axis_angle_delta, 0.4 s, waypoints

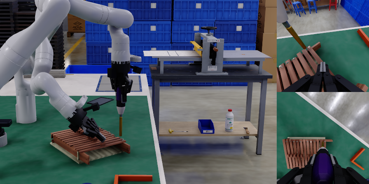R 547 -79 237, 0 0 -100, 57 -82 0, 34. L 463 -139 86, 71 0 -70, -9 -99 -9, 0. Camera 585 -1731 669, 2 97 -24, 100 -2 0

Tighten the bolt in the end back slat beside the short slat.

right position: 0.5 -0.6 0.0; gripper: 2.4
left position: 0.0 0.0 -0.5; rotation: 0.42 0.84 -0.35 0.3; gripper: 0.0
